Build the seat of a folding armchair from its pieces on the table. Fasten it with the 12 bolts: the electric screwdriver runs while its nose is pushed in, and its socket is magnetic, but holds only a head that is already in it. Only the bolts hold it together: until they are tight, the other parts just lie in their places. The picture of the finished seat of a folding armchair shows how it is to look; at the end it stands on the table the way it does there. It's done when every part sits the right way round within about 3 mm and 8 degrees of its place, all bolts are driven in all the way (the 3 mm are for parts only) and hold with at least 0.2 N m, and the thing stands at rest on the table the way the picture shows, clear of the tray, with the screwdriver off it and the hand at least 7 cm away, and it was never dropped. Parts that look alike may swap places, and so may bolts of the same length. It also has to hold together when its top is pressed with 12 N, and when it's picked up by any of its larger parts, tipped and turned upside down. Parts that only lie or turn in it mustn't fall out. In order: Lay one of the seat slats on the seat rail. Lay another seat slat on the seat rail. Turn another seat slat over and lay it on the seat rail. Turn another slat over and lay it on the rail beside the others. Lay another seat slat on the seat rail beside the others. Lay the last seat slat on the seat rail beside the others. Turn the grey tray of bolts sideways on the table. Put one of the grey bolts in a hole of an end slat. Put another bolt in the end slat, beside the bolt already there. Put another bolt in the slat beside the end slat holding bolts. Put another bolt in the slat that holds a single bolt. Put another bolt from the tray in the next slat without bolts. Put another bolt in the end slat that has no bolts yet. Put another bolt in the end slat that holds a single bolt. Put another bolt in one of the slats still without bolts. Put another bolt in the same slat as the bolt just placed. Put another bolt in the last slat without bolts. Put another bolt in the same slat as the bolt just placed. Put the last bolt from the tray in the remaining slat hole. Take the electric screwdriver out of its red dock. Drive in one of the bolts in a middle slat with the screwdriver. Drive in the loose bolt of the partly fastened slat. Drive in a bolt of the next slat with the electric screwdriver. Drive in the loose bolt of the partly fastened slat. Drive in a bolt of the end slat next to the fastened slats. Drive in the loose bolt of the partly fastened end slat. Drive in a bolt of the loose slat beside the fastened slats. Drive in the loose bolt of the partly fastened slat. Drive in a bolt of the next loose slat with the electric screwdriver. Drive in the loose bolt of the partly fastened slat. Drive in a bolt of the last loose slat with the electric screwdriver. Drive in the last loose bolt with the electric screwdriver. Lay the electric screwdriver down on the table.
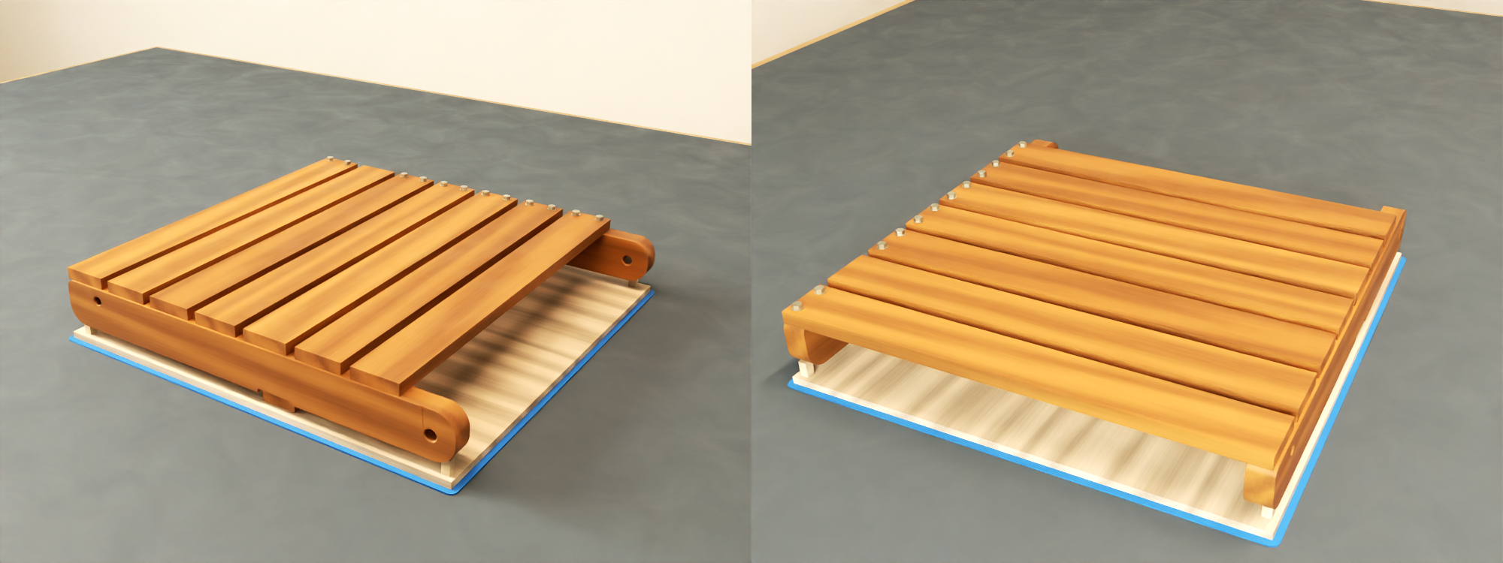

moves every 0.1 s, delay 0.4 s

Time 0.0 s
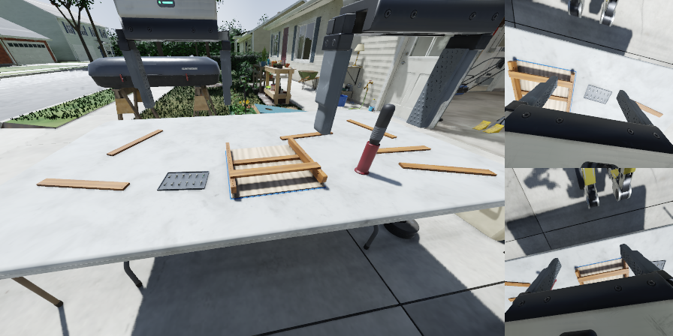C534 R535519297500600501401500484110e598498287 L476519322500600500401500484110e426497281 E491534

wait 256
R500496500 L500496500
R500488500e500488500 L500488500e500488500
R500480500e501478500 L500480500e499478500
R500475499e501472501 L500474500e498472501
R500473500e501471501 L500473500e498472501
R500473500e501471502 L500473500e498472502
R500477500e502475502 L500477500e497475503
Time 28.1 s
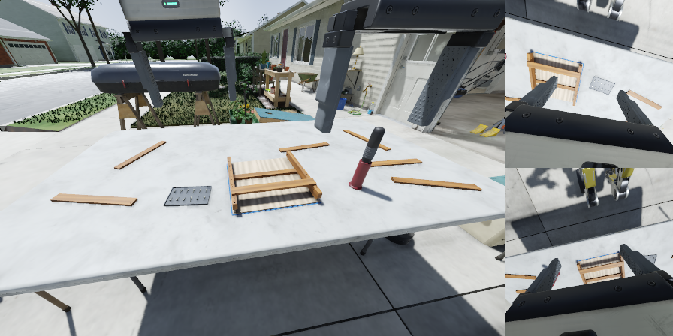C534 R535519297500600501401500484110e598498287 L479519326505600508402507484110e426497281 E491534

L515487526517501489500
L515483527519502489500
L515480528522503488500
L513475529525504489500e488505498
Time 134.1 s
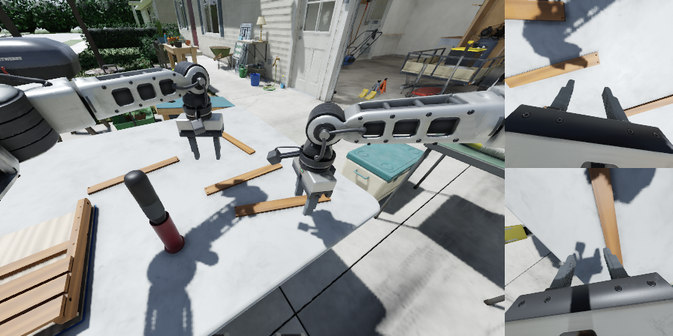C540 R531591321500600499486501599052e596521293 L468580355500600500400500500052e420526301 E500540

R491520505
R498513502
hold
hold
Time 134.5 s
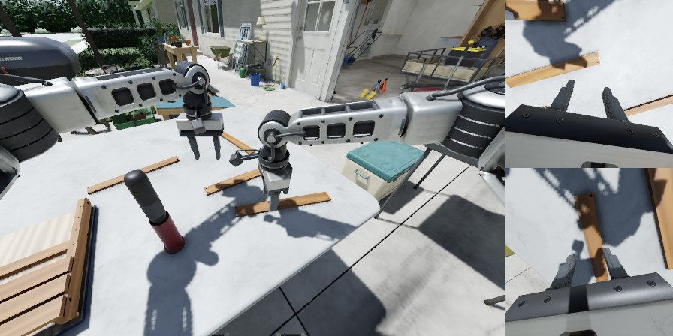C540 R512598327500600499480501598052e577526302 L468580355500600500400500500052e420526301 E500540

hold
hold
hold
hold
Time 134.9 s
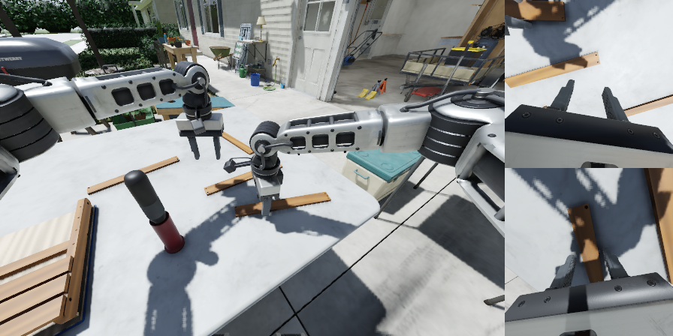C540 R509603329500600500480500598052e574529303 L468580355500600500400500500052e420526301 E500540

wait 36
E512500
E538500
E567500
E585500
E582500
E557500
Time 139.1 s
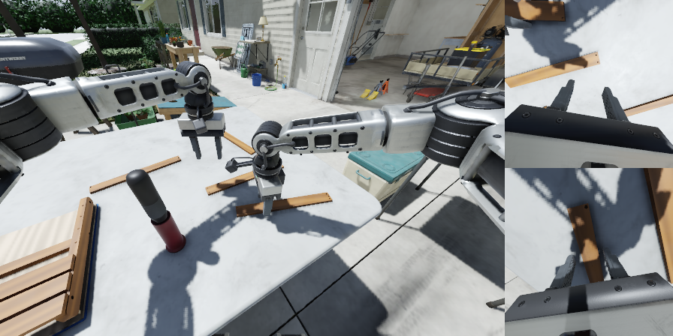C540 R512603328500600500482500598052e576529302 L471580356500600500400500502052e422526303 E501540

hold
hold
hold
hold
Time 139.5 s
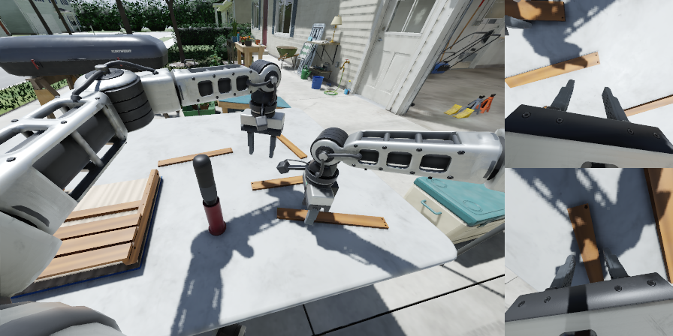C540 R543603320500600500515500599052e596529274 L514580359500600500406500535052e450526324 E520540

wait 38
R500503500 L500499498499499498500
R501507500 L501497495497498494500
R501509500 L501495493494496490500
R501509501 L501493490492495487500
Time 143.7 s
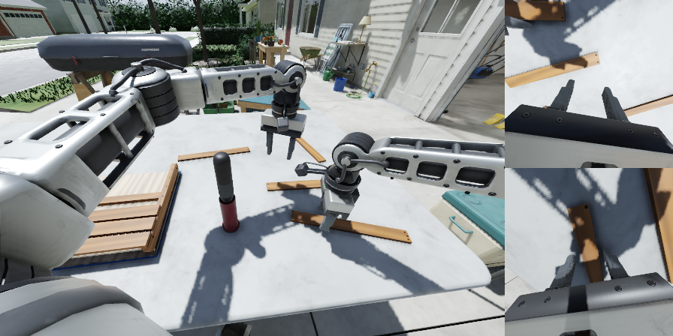C540 R549603317500600500522500598052e598529267 L522580358500600500409500541052e457526327 E524540

R500507501 L501492489492494485500
R500504500500500500460 L501491489492495485500
R500501500500500500460 L501490489491495485500
R500500500500500500460 L501490488490495485500
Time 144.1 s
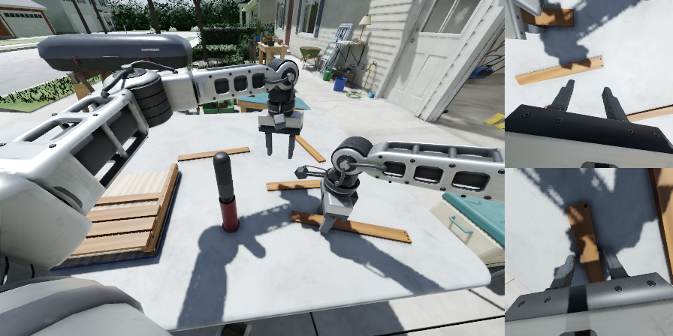C540 R550606317500600500522500598052e598530267 L523578355511599494408512536052e453527328 E524540

R500500500500500500490 L501490489490494485500
R500500500500500500490 L502490489490494485500
R500500500500500500490 L502489489490495485500
L501489489490496485500
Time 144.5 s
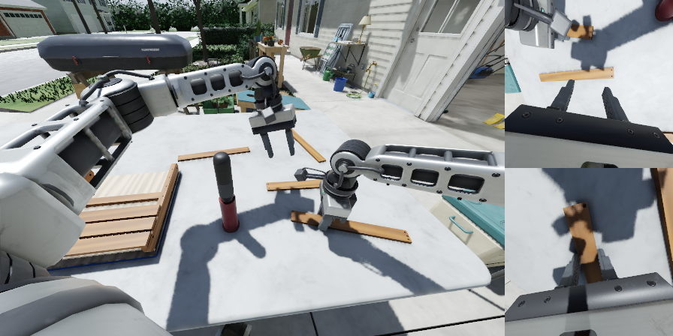C540 R550607317500600500522500598032e598531268 L523574350533593484411537526052e442531327 E524540

L500489490489496485500
L500489489489496486500
R500492500 L501489489489496486500
R499481500501499501500 L501488489489496486500
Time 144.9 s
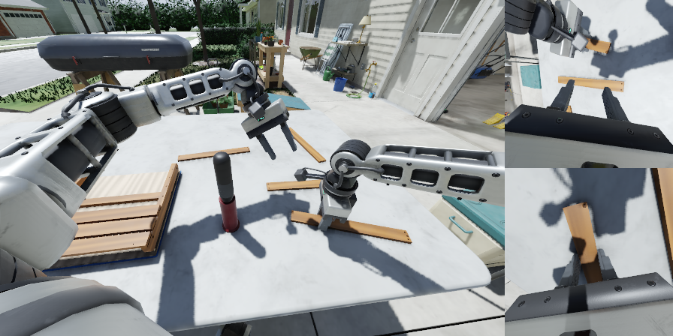C540 R550607317500600500522500598032e598531268 L524570346554580475420558512052e433536326 E524540

R498474501503497504500 L500488490489496486500e484509492
R498474502505494509500 L499488490488497486500
R497477502507492512500 L499488490488498486500
R497478503508492514500 L500488490488498486500
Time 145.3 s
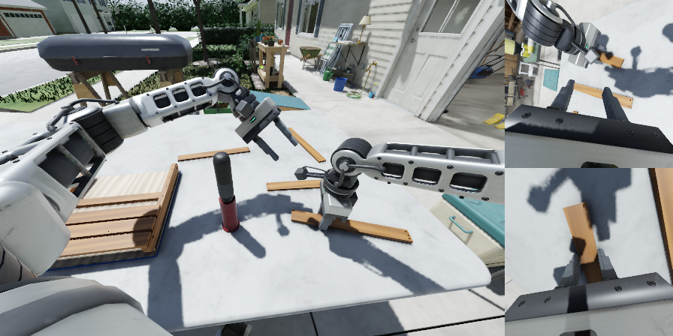C540 R550605317499600500522500598032e598531267 L524565341571562467434575497052e425541323 E524540

R496478502509492515500e519500481 L499488490488498486500
R496478502509491515500 L499488490487498486500
R496478502509491514500 L498487490488499487500
R497478502510492514500 L498488490488499487500
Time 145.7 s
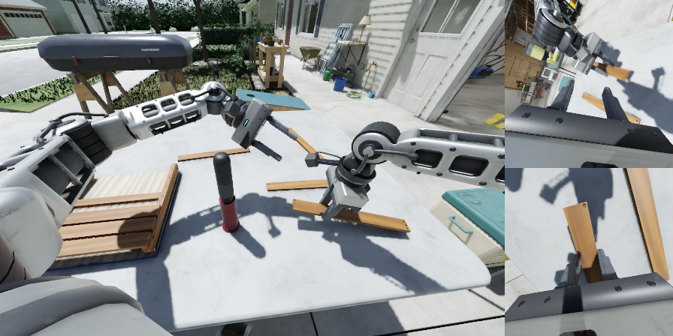C540 R548595318485599508513494599032e604528262 L524560337583540462451585481052e419546319 E524540

R497477502511492514500 L498489492489499488500
R497477502511492513500 L499492494492499491500
R497477502511493513500 L499494497495499494500
R498476502512493513500
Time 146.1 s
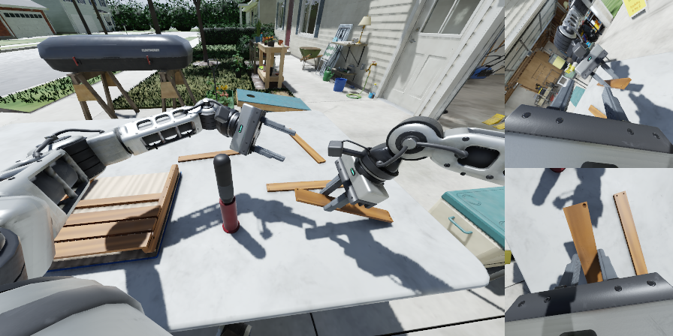C540 R547586319463591517503482598032e612530254 L523555332590515459468588464052e414552315 E524540

R498476502512493513500
R497476502512494513500
R497476502513494513500
R498475502514494512500
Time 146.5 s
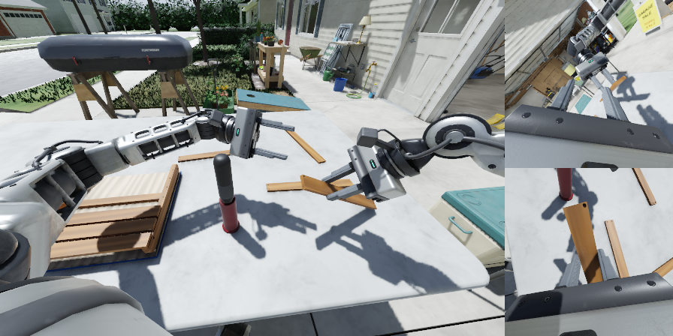C540 R546576320444578527497466594032e617534247 L523552330592500460480586454052e413557313 E524540

R499475502514495512500
R498475502514496512500
R498476503514496513500
R499478505514495512500 L500500499
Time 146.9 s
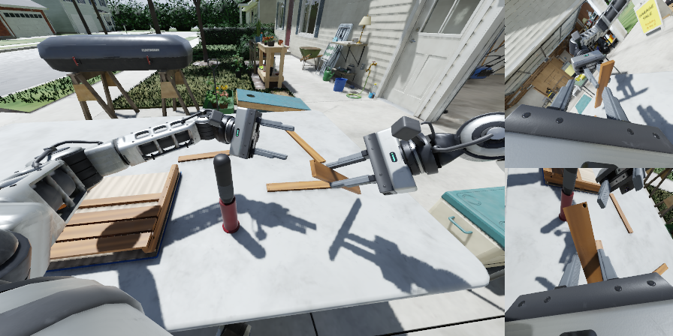C540 R545566320428560533496448585032e620540241 L523552330591500460480586454052e412557313 E524540

R502485509514496512500
R503492513515497512500
R503500513515498512500
R501507511515499512500
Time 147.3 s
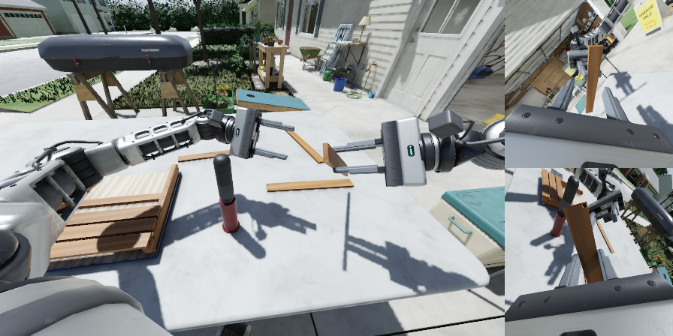C540 R544555322416538539502431573032e621546237 L523552330591500460480586454052e413557313 E524540

R501510507513499510500
R501510504510500508500e491523498
R501507502506500505500
hold
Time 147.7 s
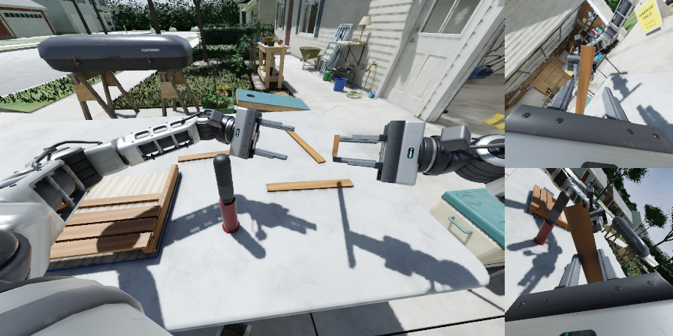C540 R545553326410515540512418557032e618557237 L523552330591500460480586454052e412557312 E524540

R500500500501500500500
hold
hold
hold
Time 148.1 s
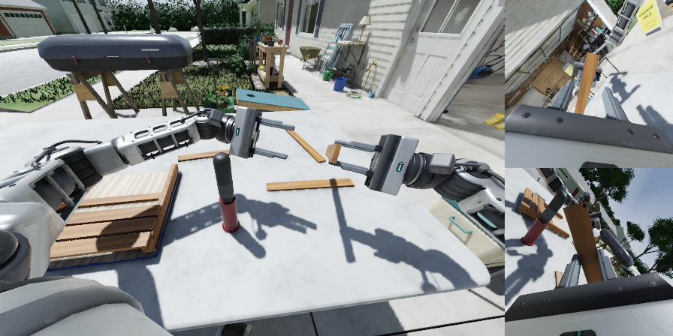C540 R545556328409500541521414546032e614567237 L523551330591500460480586454052e412557313 E524540

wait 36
L503500499
L512500495
L521500491500501500500
L528500488
L531500487e519502510
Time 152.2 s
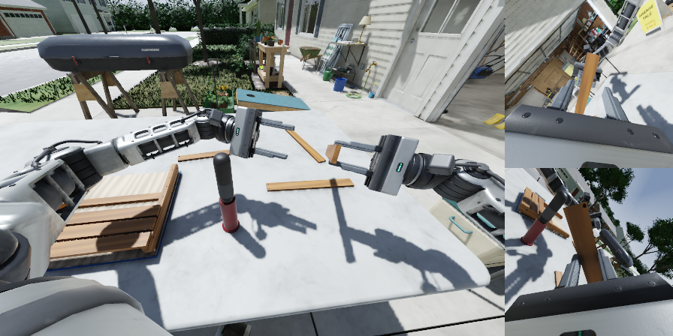C540 R545556328409500541521413546032e614567237 L523551330591500460480586454052e412557313 E524540

L529500487
L525501489
L519501492500500500500
L514501494
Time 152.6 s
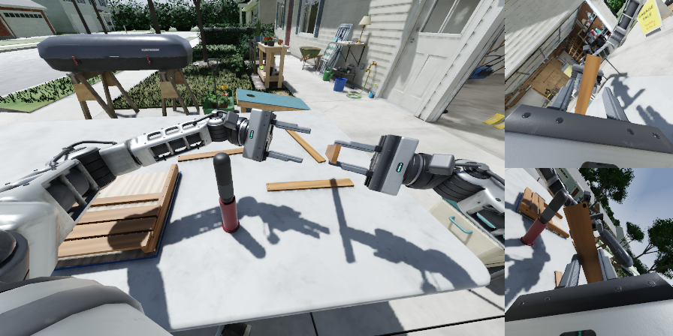C540 R545556328409500541521413546032e614567237 L532551326591500459479586454052e417558315 E524540

L507500497
hold
hold
L500500500500500500460
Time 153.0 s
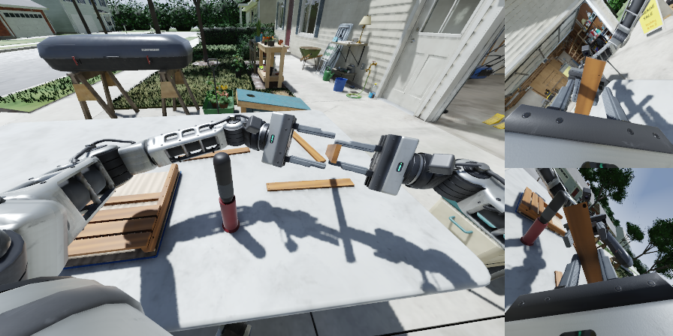C540 R545556328409500541521413546032e614567237 L542552322591500458479586454052e425559318 E524540

L500500500500500500460
L500500500500500500460
L500500500500500500490
L500500500500500500490
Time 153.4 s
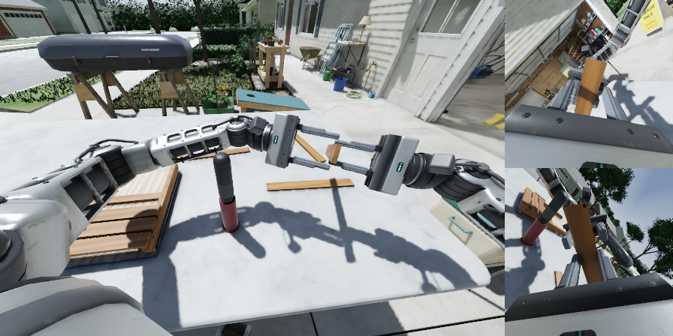C540 R545556328409500541521413546032e614567237 L543552321591500458479586454052e426559319 E524540

L500500500500500500490
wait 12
R500500500500500500520
hold
hold
hold
hold
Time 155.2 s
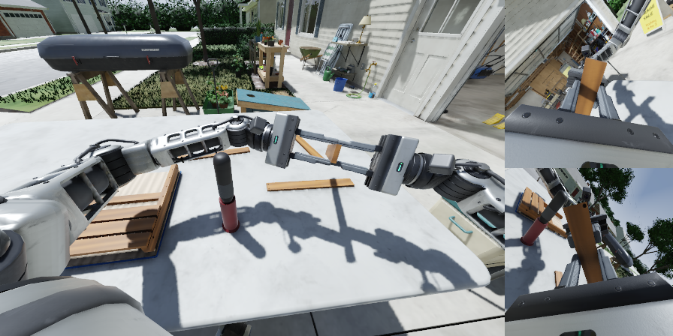C540 R545556328409500541521413546033e614567237 L543552321591500458479586454032e426559319 E524540

hold
R504500498
R515500493
R524502486499500497500 L500496500500500502500
R527505480496500491500 L500485500498500506500
R525508477494500486500 L499474500496500510500
R522510476493500484500 L498466500494499514500
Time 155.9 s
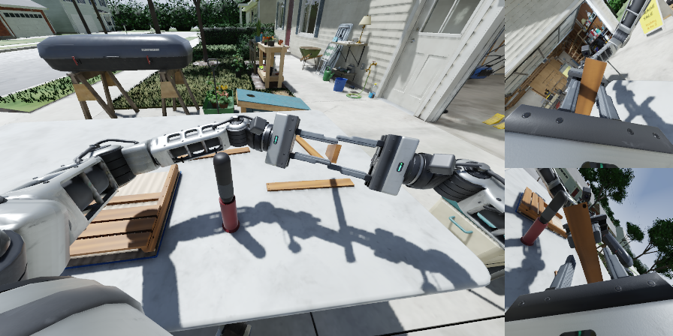C540 R546556328409500541521413546052e614567236 L543552321591500458479586454032e426559319 E524540

R520511476492499484500 L494463500493499516500e497454508
R519511477492499483500e512476482 L487466501493499517500
R518511477492500483500 L480474502493498517500
R518511476493500483500 L472482502493497517500
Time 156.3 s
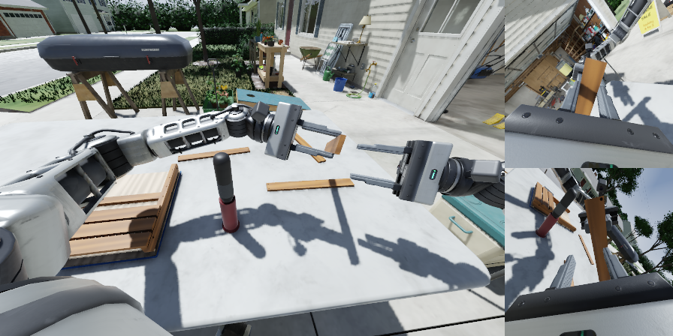C540 R556558320410513541511414550052e620562228 L543546321591506458472583451032e426553321 E524540

R518513476492499483500 L464490502493497517500
R519511476492499483500 L458496504493496517500
R519510476492500483500 L454501504493496517500
R520510476493500483500 L452503503493496517500
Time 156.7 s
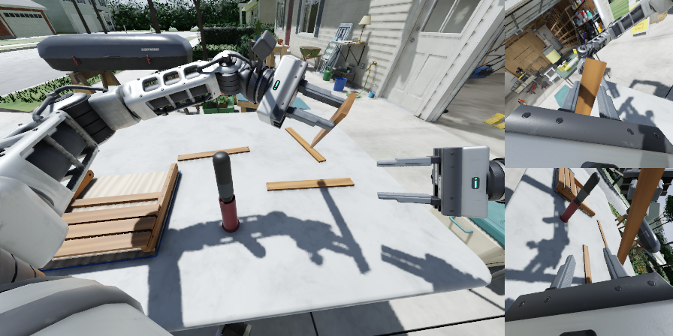C540 R565562310416539538490420559052e625552219 L538532322588524459455568443032e423534322 E524540

R520510476493500483500 L451504503494496517500
R521510476492500483500 L451503504495495517500
R521510476492500483500 L450503505495494517500
R521509476492499483500 L450503505495493517500e482494483
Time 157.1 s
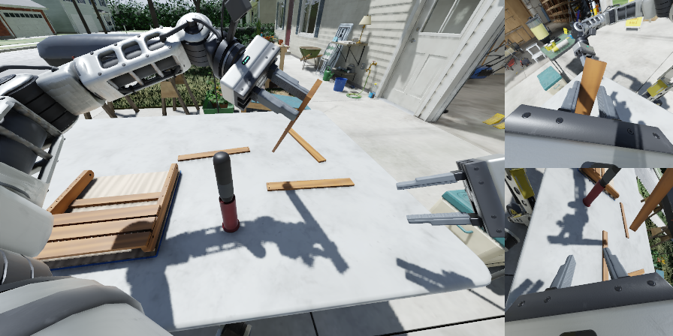C540 R573567300429562532471432568052e627545213 L521529323582541460444548433032e413527317 E524540

R521509475492499483500 L450503505495493517500
R521508475492500483500 L450502505496493517500
R521508475492500483500 L450503505496492517500
R521508475492500483500 L451505504496491517500
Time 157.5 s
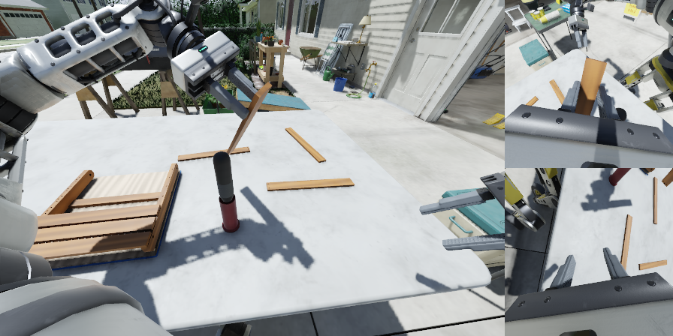C540 R582571289447581524457449574052e628541207 L500531325573557462440527425032e403526309 E524540

R522508475492500484500 L453508503497491517500
R522508476492500484500 L457514503497491516500
R520507478493500485500 L461521502498491516500
R516505482494499487500 L464528501498490516500
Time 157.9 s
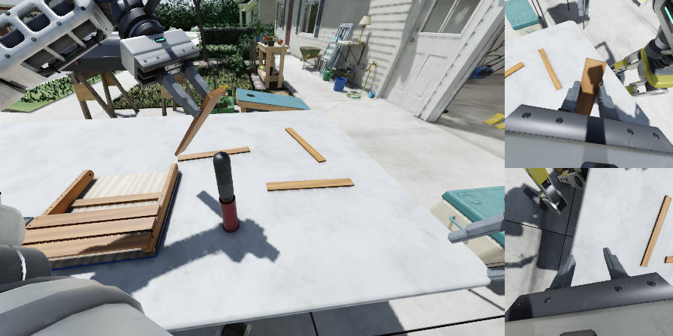C540 R591575279469594514446470579052e628538203 L478532327561571466445508417032e396525303 E524540

R511503488496499491500 L468534500499490516500
R505502494498500496500 L471539499500489516500
L473542499500489516500
L473542499501488515500
